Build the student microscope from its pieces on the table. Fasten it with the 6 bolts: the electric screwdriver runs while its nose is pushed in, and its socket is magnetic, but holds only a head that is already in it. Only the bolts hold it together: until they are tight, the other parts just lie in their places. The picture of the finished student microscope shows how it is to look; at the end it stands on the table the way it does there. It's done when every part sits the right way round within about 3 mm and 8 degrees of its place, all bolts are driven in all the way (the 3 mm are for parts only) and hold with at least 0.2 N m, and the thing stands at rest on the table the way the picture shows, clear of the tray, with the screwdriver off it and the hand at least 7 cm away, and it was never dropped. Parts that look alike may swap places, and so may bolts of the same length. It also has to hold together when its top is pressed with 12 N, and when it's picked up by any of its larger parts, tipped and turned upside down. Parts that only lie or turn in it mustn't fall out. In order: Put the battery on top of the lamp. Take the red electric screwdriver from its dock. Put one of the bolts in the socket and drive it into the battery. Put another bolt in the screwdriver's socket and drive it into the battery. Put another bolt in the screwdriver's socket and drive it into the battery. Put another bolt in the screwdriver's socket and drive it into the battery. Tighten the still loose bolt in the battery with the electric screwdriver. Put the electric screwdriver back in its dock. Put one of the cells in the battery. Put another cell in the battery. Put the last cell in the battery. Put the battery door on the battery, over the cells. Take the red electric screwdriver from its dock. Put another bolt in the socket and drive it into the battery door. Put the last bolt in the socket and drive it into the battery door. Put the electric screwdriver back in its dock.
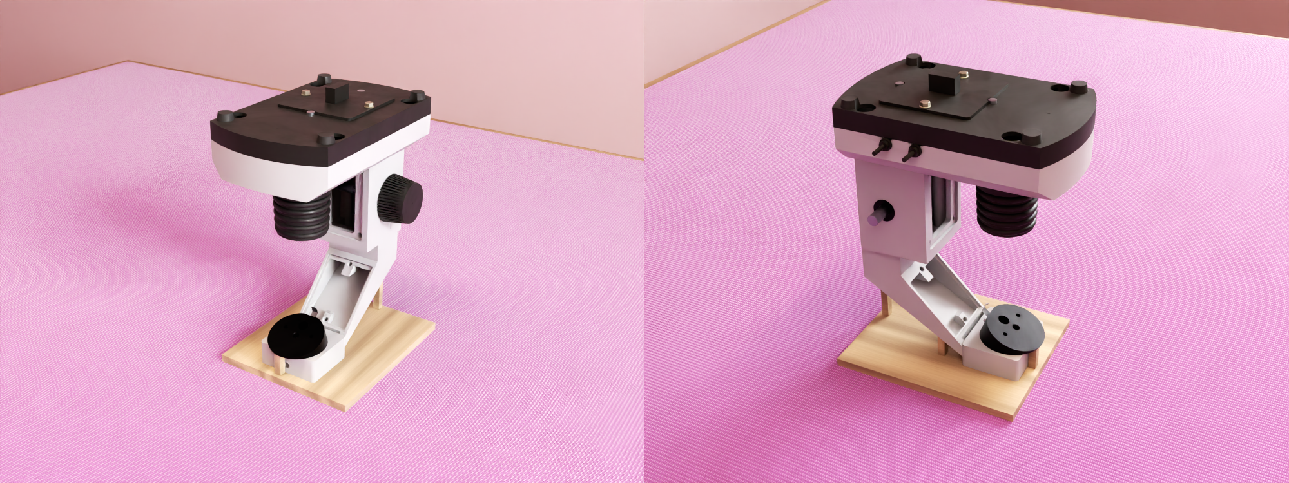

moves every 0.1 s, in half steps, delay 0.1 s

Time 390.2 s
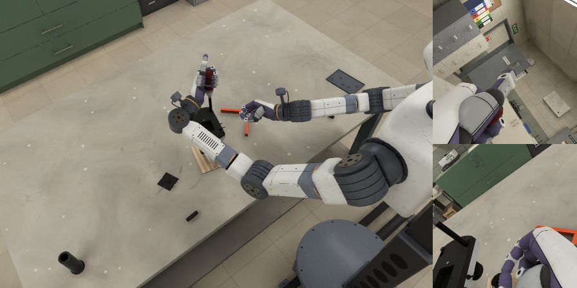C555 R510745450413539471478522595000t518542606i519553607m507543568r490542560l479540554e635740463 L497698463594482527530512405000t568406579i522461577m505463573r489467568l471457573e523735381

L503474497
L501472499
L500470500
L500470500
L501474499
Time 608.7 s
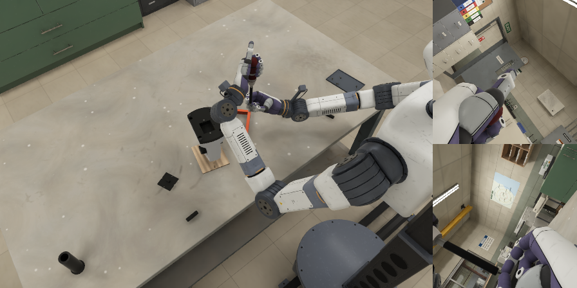C555 R518736458431466436434492575000t518541606i519553607m507544567r490541560l479540555e645740467 L534686461595482527530516406000t568406579i522461577m505464573r489468568l471457573e534748370

R499546499t499501500
R499542499
R500496500
hold
Rt500501499
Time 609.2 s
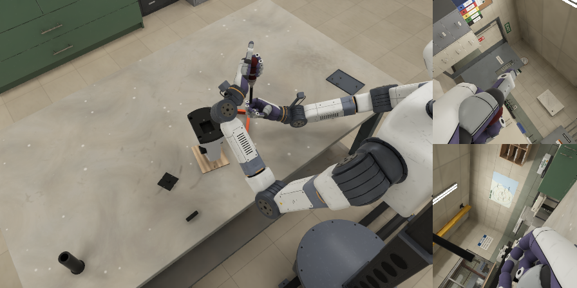C555 R517741457431466436434492575000t518541606i519553607m507544567r490541560l479540555e644741466 L534686461594482527530516406000t568406579i522461577m505464573r489468568l471457573e534748370

hold
hold
hold
hold
hold
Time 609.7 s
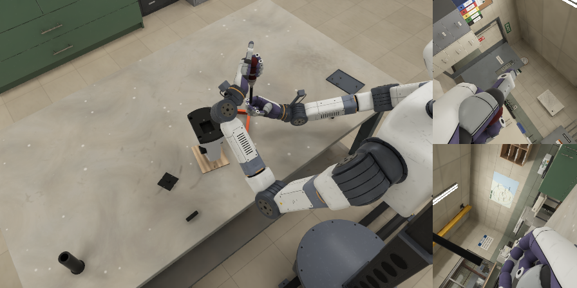C555 R517741457431466436434492575000t518541606i519553607m507544567r490541560l479540555e644741466 L534686461594482527530516406000t568406579i522461577m505464573r489468568l471457573e534748370

hold
hold
R500506500
R500520500
R500526500
hold
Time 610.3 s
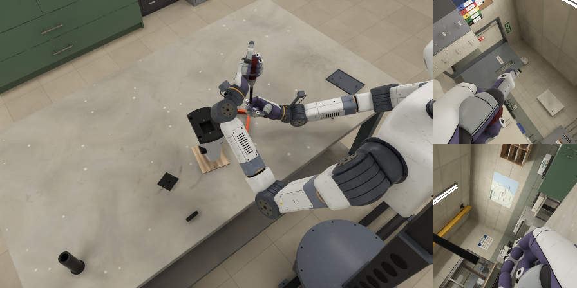C555 R518744457431466436434492575000t518541606i519553607m507544567r490541560l479540555e643741466 L534686461594482527530516406000t568406579i522461577m505464573r489468568l471457573e534748370

hold
hold
hold
R500500500
hold
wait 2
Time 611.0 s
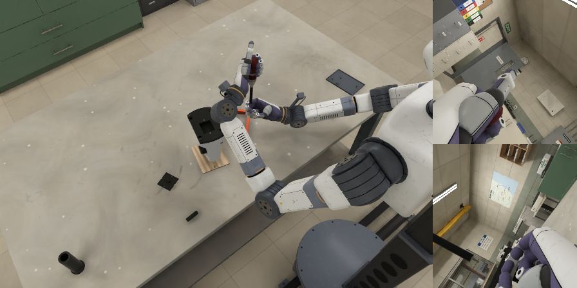C555 R517744457431466436434492575000t518541606i519553607m507544567r490541560l479540555e643741466 L534686461594482527530516406000t568406579i522461577m505464573r489468568l471457573e534748370

hold
hold
hold
hold
hold
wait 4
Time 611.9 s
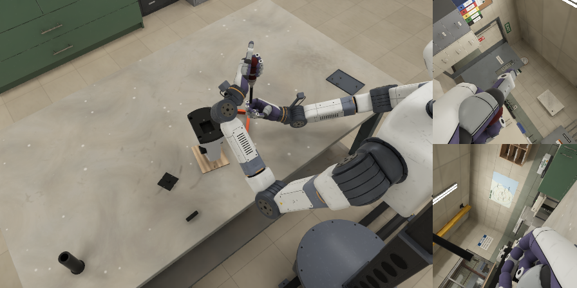C555 R517744457431466436434492575000t518541606i519553607m507544567r490541560l479540555e643741465 L534686461594482527530516406000t568406579i522461577m505464573r489468568l471457573e534748370

hold
hold
hold
hold
hold
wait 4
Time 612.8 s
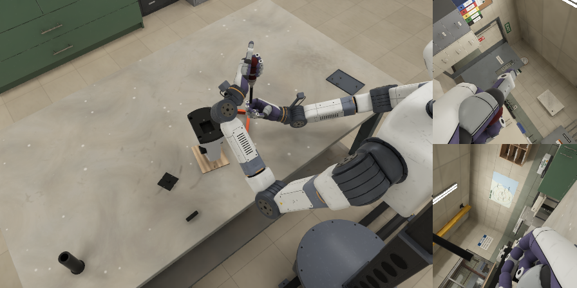C555 R517744457431466436434492575000t518541606i519553607m507544567r490541560l479540555e643741466 L534686461594482527530516406000t568406579i522461577m505464573r489468568l471457573e534748370

hold
hold
hold
hold
hold
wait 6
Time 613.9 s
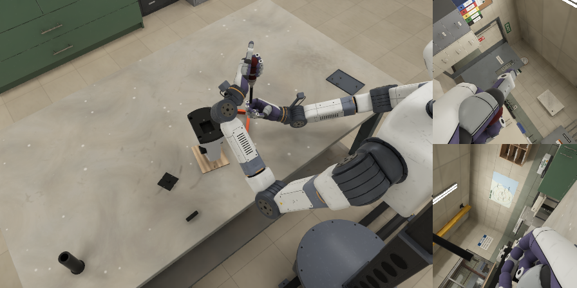C555 R517744457431466436434492575000t518541606i519553607m507544567r490541560l479540555e643741465 L534686461594482527530516406000t568406579i522461577m505464573r489468568l471457573e534748370

hold
hold
hold
hold
hold
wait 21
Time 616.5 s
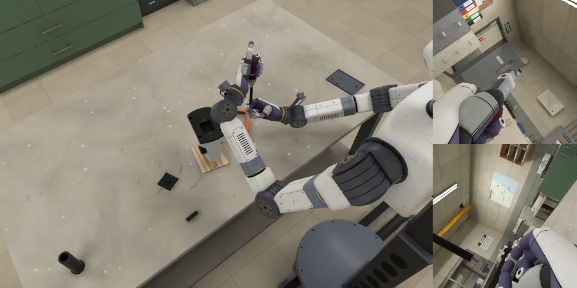C555 R517744457431466436434492575000t518541606i519553607m507544567r490541560l479540555e643741465 L534686461594482527530516406000t568406579i522461577m505464573r489468568l471457573e534748370

hold
hold
hold
hold
hold
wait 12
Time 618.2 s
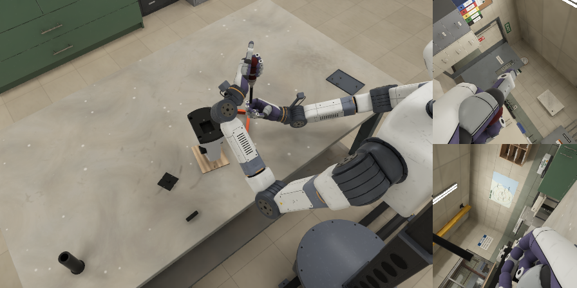C555 R517744457431466436434492575000t518541606i519553607m507544567r490541560l479540555e643741465 L534686461594482527530516406000t568406579i522461577m505464573r489468568l471457573e534748370

hold
hold
hold
hold
hold
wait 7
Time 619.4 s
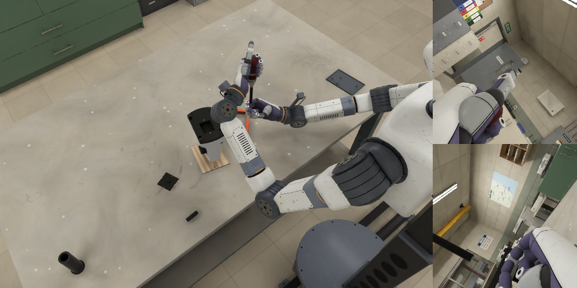C555 R517744457431466436434492575000t518541606i519553607m507544567r490541560l479540555e643741465 L534686461594482527530516406000t568406579i522461577m505464573r489468568l471457573e534748370

hold
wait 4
R499502499504500496500 L494494495
R497504497512500489500 L481488488
R491498492523500480500 L460484475
R482490484534500471500 L440484462500500500500
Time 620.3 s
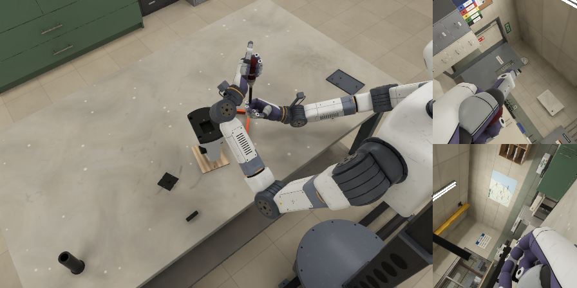C555 R517745457430472434434491574000t518541606i519553607m507544567r490541560l479540555e644740467 L532685460595482527530516406000t568406579i522461577m505464573r489468568l471457573e532747369

R473480473542500462500 L422490449
R466472464547500459500 L411496441
R458468457549500458500 L408504438500500500500
R455466454552500458500 L406506440
R454470453550500456500 L406508443
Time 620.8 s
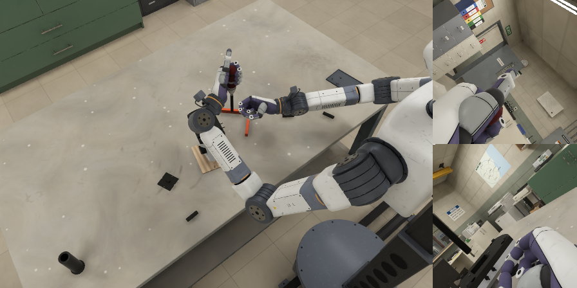C555 R509741450429519433430487570000t518541606i519553607m507544567r490541560l479540555e641734472 L512684447594481527530515406000t568406579i522461577m505464573r489468568l471457573e523743363

R456474453550500456500e426444514 L408510444500502500500
R461480457549500458500 L412514445
R470488465548500462500 L418520448
R482494478539500468500 L437524459500500500500
R491496489530500476500 L459524474r500498495
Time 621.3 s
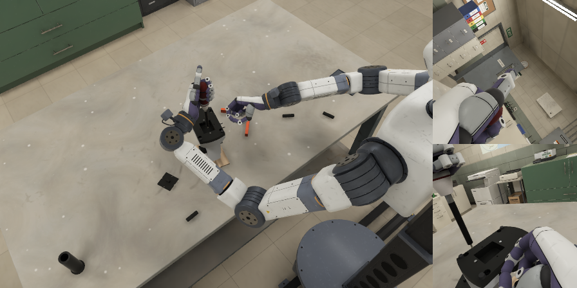C555 R501738440443565450425484564000t518541606i519553607m507544567r490541560l479540555e624721474 L491687434594480527530515406000t568406579i522461577m505464573r489468568l471457573e515737359

R498496496519500485500 L481520488
hold
Lm500498494
hold
hold
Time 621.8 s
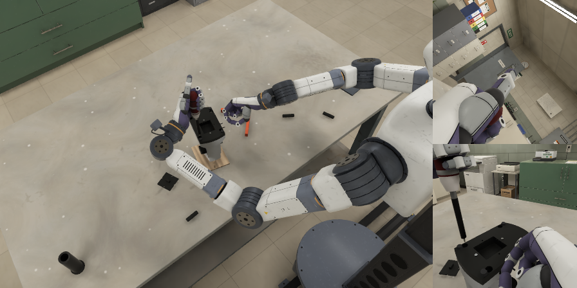C555 R500738440449575458424484562000t518541606i519553607m507544567r490541560l479540555e621717475 L487691432594480527530515406000t568406579i522461577m505464573r489468567l471457573e515736358

hold
hold
hold
hold
hold
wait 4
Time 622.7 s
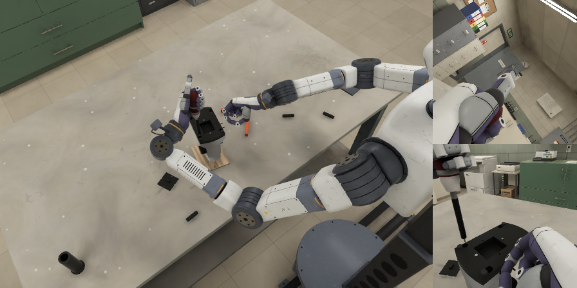C555 R500738440449575458424484562000t518541606i519553607m507544567r490541560l479540555e621717475 L487691432594480527530515406000t568406579i522461577m505464573r489468567l471457573e515736358

hold
hold
hold
hold
hold
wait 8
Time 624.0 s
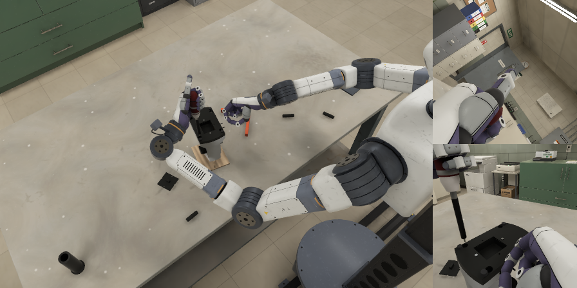C555 R500738440449575458424484562000t518541606i519553607m507544567r490541560l479540555e621717475 L487691432594480527530515406000t568406579i522461577m505464573r489468567l471457573e515736358

hold
hold
hold
hold
hold
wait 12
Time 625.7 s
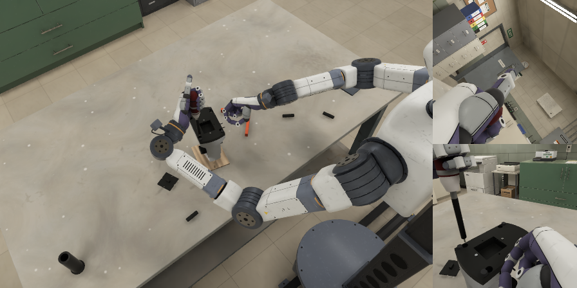C555 R500738440449575458424484562000t518541606i519553607m507544567r490541560l479540555e621717475 L487691432594480527530515406000t568406579i522461577m505464573r489468567l471457573e515736358

hold
hold
hold
hold
hold
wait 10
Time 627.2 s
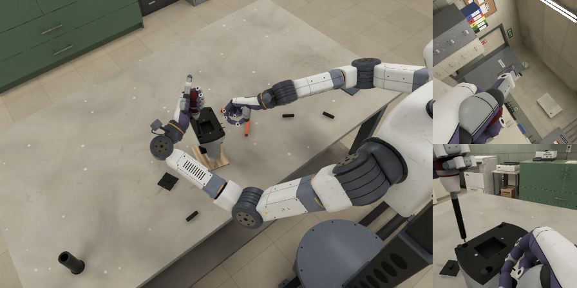C555 R500738440449575458424484562000t518541606i519553607m507544567r490541560l479540555e621717475 L487691432594480527530515406000t568406579i522461577m505464573r489468567l471457573e515736358

hold
hold
hold
hold
hold
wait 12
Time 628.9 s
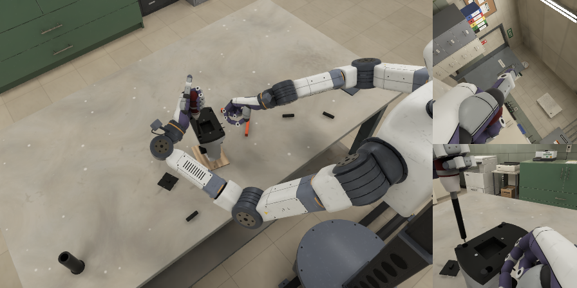C555 R500738440449575458424484562000t518541606i519553607m507544567r490541560l479540555e621717475 L487691432594480527530515406000t568406579i522461577m505464573r489468567l471457573e515736358

hold
hold
hold
hold
hold
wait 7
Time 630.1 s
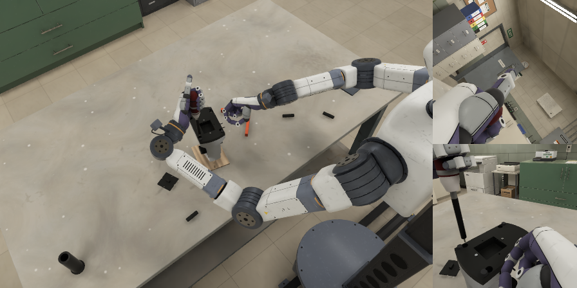C555 R500738440449575458424484562000t518541606i519553607m507544567r490541560l479540555e621717475 L487691432594480527530515406000t568406579i522461577m505464573r489468567l471457573e515736358

hold
hold
hold
hold
hold
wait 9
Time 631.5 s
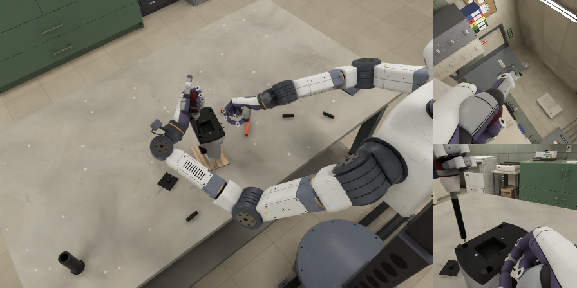C555 R500738440449575458424484562000t518541606i519553607m507544567r490541560l479540555e621717475 L487691432594480527530515406000t568406579i522461577m505464573r489468567l471457573e515736358

hold
hold
hold
hold
hold
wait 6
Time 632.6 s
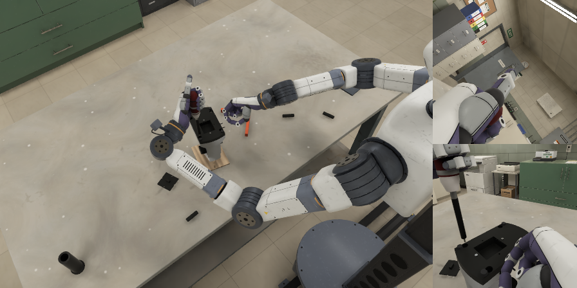C555 R500738440449575458424484562000t518541606i519553607m507544567r490541560l479540555e621717475 L487691432594480527530515406000t568406579i522461577m505464573r489468567l471457573e515736358

hold
hold
hold
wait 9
L500506500
L500512500
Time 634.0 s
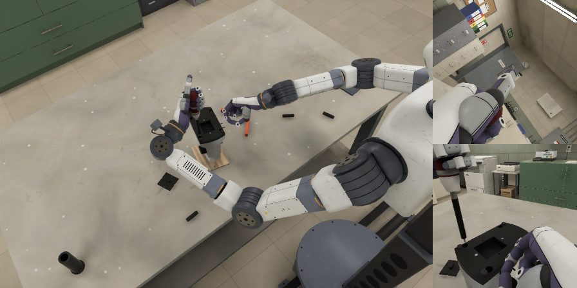C555 R500738440449575458424484562000t518541606i519553607m507544567r490541560l479540555e621717475 L487691432594480527530515406000t568406579i522461577m505464573r489468567l471457573e515736358

L500518500
L499516501
L497516500
L497514500
L500512500
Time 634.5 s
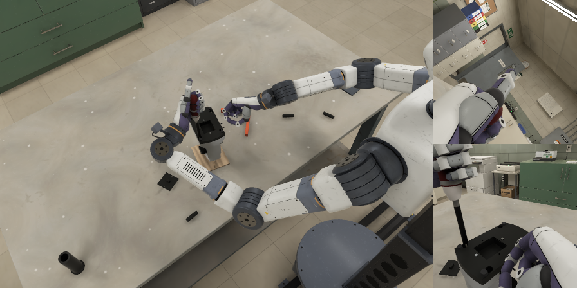C555 R500738440449575458424484562000t518541606i519553607m507544567r490541560l479540555e621717475 L486695432594480527530515406000t568406579i522461577m505464573r489468567l471457573e515737358

hold
hold
hold
L499500501
hold
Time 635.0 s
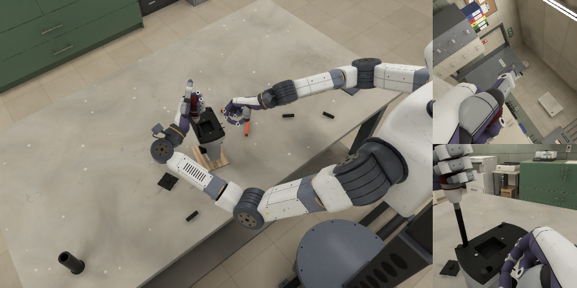C555 R500738440449575458424484562000t518541606i519553607m507544567r490541560l479540555e621717475 L487696432594481527530515406000t568406579i522461577m505464573r489468567l471457573e515737358

hold
hold
hold
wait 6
Le508506512
hold
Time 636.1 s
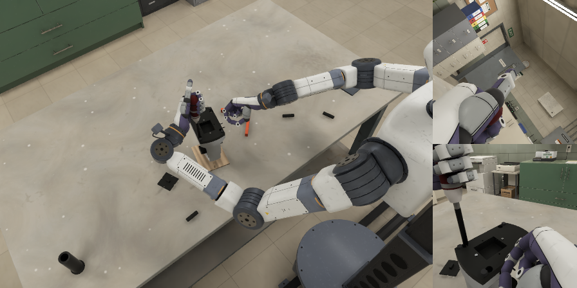C555 R500738440449575458424484562000t518541606i519553607m507544567r490541560l479540555e621717475 L486696432594481527530515406000t568406579i522461577m505464573r489468567l471457573e516737358

L500500500
hold
hold
hold
hold
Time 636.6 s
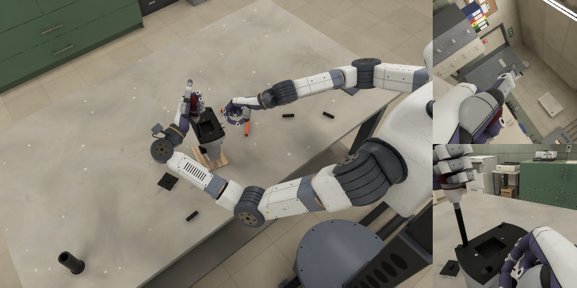C555 R500738440449575458424484562000t518541606i519553607m507544567r490541560l479540555e621717475 L486696432594480527530515406000t568406579i522461577m505464573r489468567l471457573e516738360

hold
hold
hold
hold
hold
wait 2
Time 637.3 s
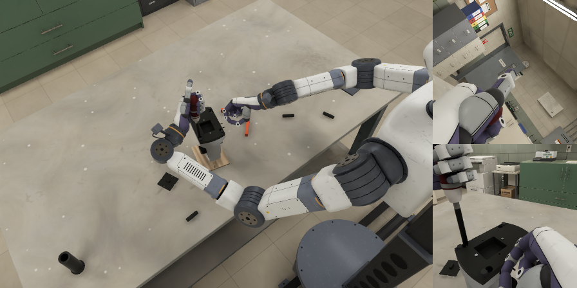C555 R500738440449575458424484562000t518541606i519553607m507544567r490541560l479540555e621717475 L486696432594480527530515406000t568406579i522461577m505464573r489468567l471457573e516738360

hold
hold
hold
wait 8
L500498500
L500496500
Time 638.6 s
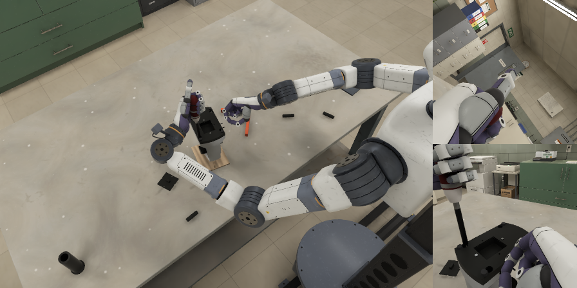C555 R500738440449575458424484562000t518541606i519553607m507544567r490541560l479540555e621717475 L486695432594480527530515406000t568406579i522461577m505464573r489468567l471457573e516738360

hold
L500496497
L501498496
L503500494
hold
L504500498
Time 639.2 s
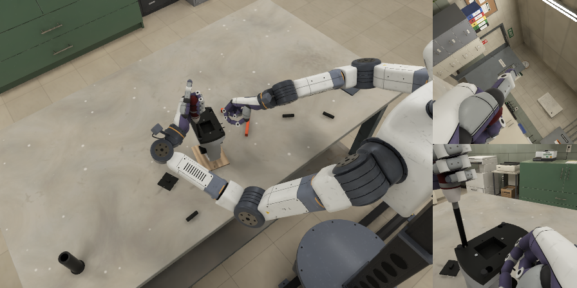C555 R500738440449575458424484562000t518541606i519553607m507544567r490541560l479540555e621717475 L486695431594480527530515406000t568406579i522461577m505464573r489468567l471457573e516738359

L504500501
L504500504
hold
L500498503
L499500501r500498495
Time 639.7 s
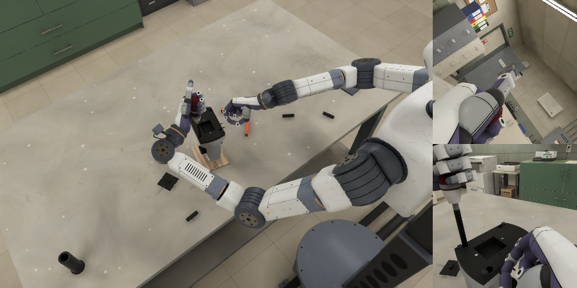C555 R500738440449575458424484562000t518541606i519553607m507544567r490541560l479540555e621717475 L487696432594480527530515406000t568406579i522461577m505464573r489468567l471457573e517738359

L497500500
hold
L499500499
L500500497
hold
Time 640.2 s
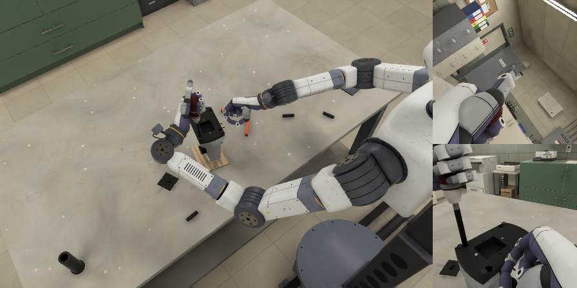C555 R500738440449575458424484562000t518541606i519553607m507544567r490541560l479540555e621717475 L486696432594480527530515406000t568406579i522461577m505464573r489468567l471457573e516738359

L504498498
hold
L504500501
hold
L500502503
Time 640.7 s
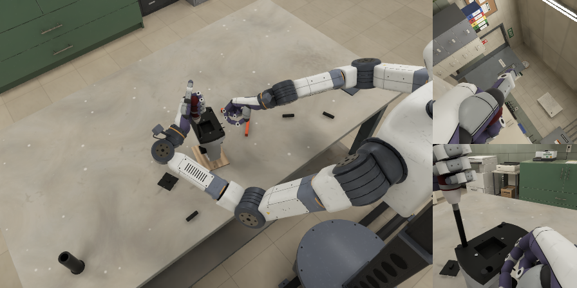C555 R500738440449575458424484562000t518541606i519553607m507544567r490541560l479540555e621717475 L487696431594480527530515406000t568406579i522461577m505464573r489468567l471457573e517739359

L499500501
hold
L499500499
hold
hold
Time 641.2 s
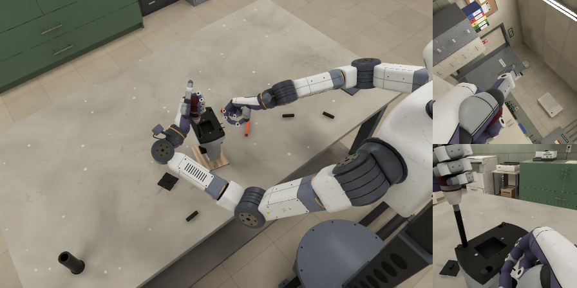C555 R500738440449575458424484562000t518541606i519553607m507544567r490541560l479540555e621717475 L487696432594480527530515406000t568406579i522461577m505464573r489468567l471457573e517738359

hold
L503498500
hold
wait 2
Le506502511
hold
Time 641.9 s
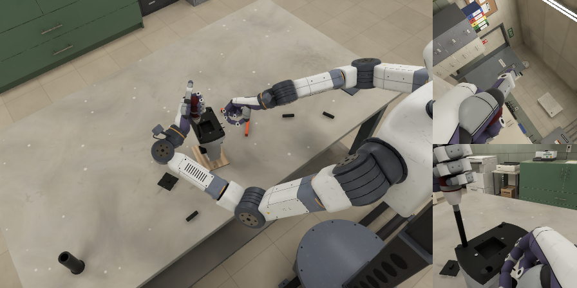C555 R500738440449575458424484562000t518541606i519553607m507544567r490541560l479540555e621717475 L487696432594480527530515406000t568406579i522461577m505464573r489468567l471457573e517739360

hold
hold
hold
hold
hold
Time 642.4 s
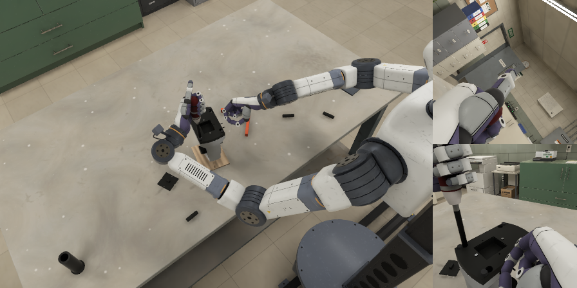C555 R500738440449575458424484562000t518541606i519553607m507544567r490541560l479540555e621717475 L487696432594480527530515406000t568406579i522461577m505464573r489468567l471457573e517739361

hold
hold
hold
hold
hold
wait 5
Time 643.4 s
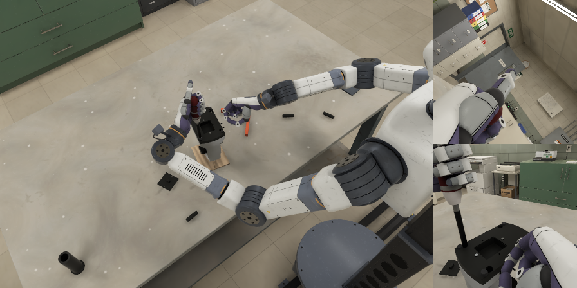C555 R500738440449575458424484562000t518541606i519553607m507544567r490541560l479540555e621717475 L487696432594480527530515406000t568406579i522461577m505464573r489468567l471457573e517739361

hold
hold
hold
hold
hold
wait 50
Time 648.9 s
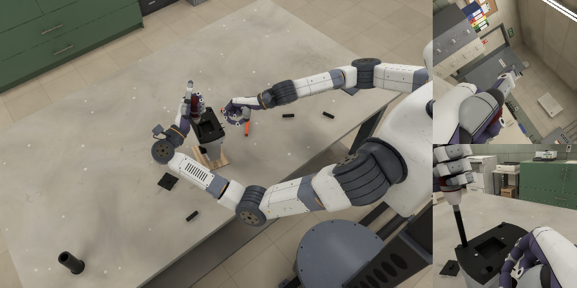C555 R500738440449575458424484562000t518541606i519553607m507544567r490541560l479540555e621717475 L487696432594480527530515406000t568406579i522461577m505464572r489468567l471457573e517739361

hold
hold
hold
hold
hold
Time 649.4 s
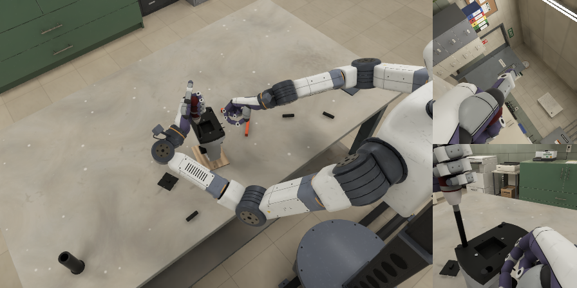C555 R500738440449575458424484562000t518541606i519553607m507544567r490541560l479540555e621717475 L487696432594480527530515406000t568406579i522461577m505464572r489468567l471457573e517739361

hold
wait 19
L500500500
hold
hold
L500500500
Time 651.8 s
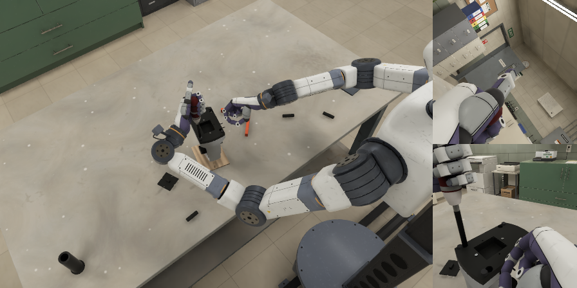C555 R500738440449575458424484562000t518541606i519553607m507544567r490541560l479540555e621717475 L487696432594480527530515406000t568406579i522461577m505464572r489468567l471457573e517739361

L501502499
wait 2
L501500499
L503502500
hold
L501500501
L500500503
L497500503
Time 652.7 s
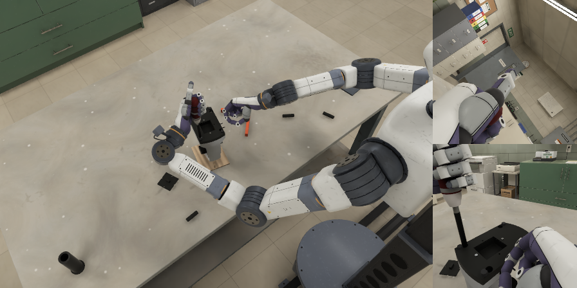C555 R500738440449575458424484562000t518541606i519553607m507544567r490541560l479540555e621717475 L487697431594480527530515406000t568406579i522461577m505464572r489468567l471457573e518739361

hold
L499500499r500498495
hold
hold
hold
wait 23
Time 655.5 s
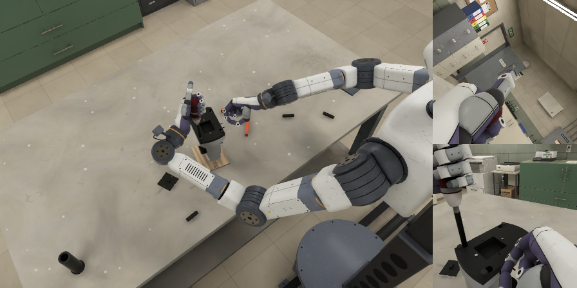C555 R500738440449575458424484562000t518541606i519553607m507544567r490541560l479540555e621717475 L487697431594480527530515406000t568406579i522461577m505464572r489468567l471457573e518739361

hold
hold
hold
hold
hold
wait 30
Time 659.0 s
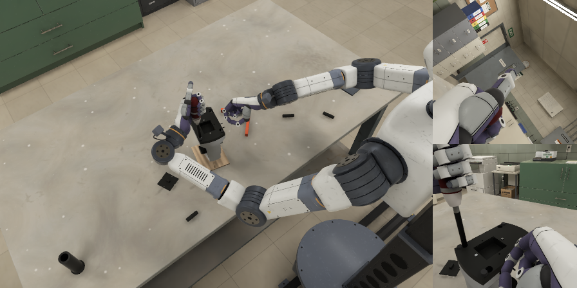C555 R500738440449575458424484562000t518541606i519553607m507544567r490541560l479540555e621717475 L487697431594480527530515406000t568406579i522461577m505464572r489468567l471457573e518739361

hold
hold
hold
hold
hold
